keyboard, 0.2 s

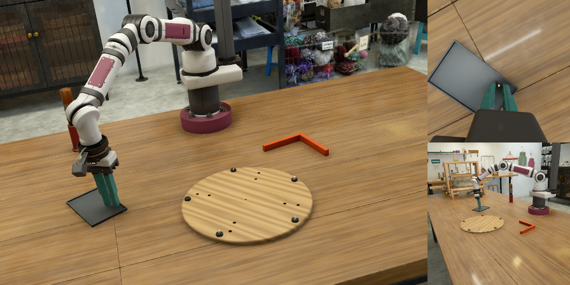R -314 610 956, 4 99 9, 95 -1 -30, 12. Camera 634, -5 45 89, 99 10 0

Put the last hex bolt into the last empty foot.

> a1 f3 s1
